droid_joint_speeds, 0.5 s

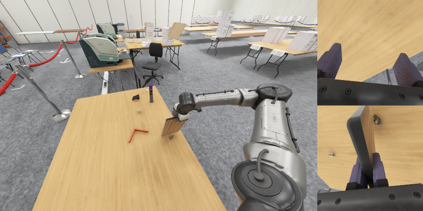R joints 55 99 -65 129 74 -74 -18, 350 -498 1054, 22 -16 -96, -76 59 -27, 13. L joints -26 61 10 143 60 -100 41, 252 371 945, 0 0 -100, 0 100 0, 94. Torso joints 392. Base. Head -56 42. Camera 207 -69 1548, 42 -62 -67, -83 -56 0

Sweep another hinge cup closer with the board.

[0.40, -0.12, -0.02, -0.16, 0.13, -0.30, -0.19, 1.00, 0.00, -0.01, -0.02, -0.01, -0.02, 0.01, -0.01, 0.00, 0.008, 0.000, 0.000, 0.000, 0.00, 0.00]
